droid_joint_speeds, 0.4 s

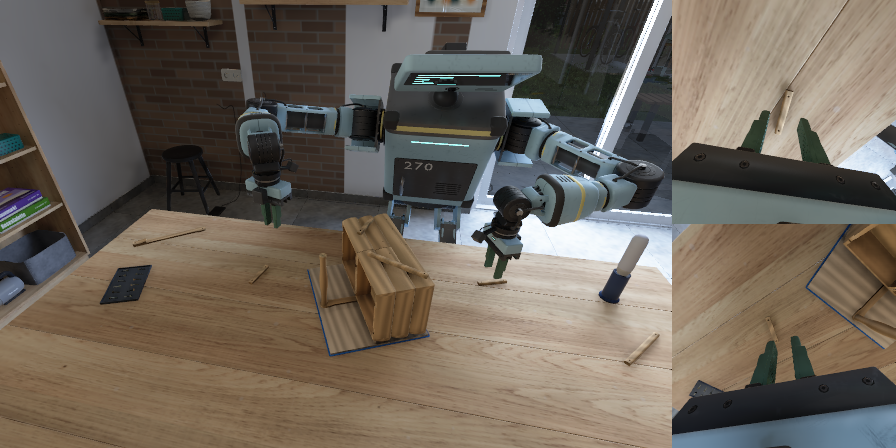R joints 145 67 -110 97 -80 92 46, 501 -428 942, -1 0 -100, 30 95 0, 21. L joints 115 45 -95 122 82 -85 8, 422 177 816, -1 1 -100, -94 -35 0, 40. Torso joints 355. Base. Camera 1274 -88 1468, -82 -18 -54, -21 98 0

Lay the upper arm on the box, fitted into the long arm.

[0.00, 0.01, 0.00, 0.00, 0.00, 0.00, -0.01, 0.81, -0.02, 0.01, -0.01, 0.01, -0.04, 0.03, -0.03, 0.64, 0.000, 0.000, 0.000, 0.000]
